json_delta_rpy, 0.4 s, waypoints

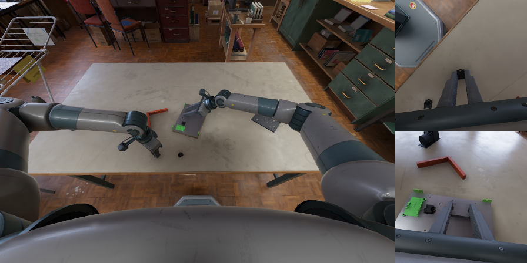R 669 60 35, 25 73 -64, 95 -33 0, 41. L 404 212 17, 0 0 -100, 59 80 -1, 18. Base. Head -1 56. Camera 126 0 645, 55 -1 -84, -1 -100 0

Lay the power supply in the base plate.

{"right": {"position": {"x": 0.1, "y": 0.4, "z": -0.2}, "rotation": {"roll": 0.0, "pitch": -0.4, "yaw": 0.0}, "grip": 0.36}, "left": {"rotation": {"roll": 0.0, "pitch": -0.1, "yaw": 0.0}, "grip": 0.13}, "base": {"forward": 0.1, "left": 0.1, "turn_left": 0.0}, "head": {"pan": -0.1, "tilt": 0.0}}
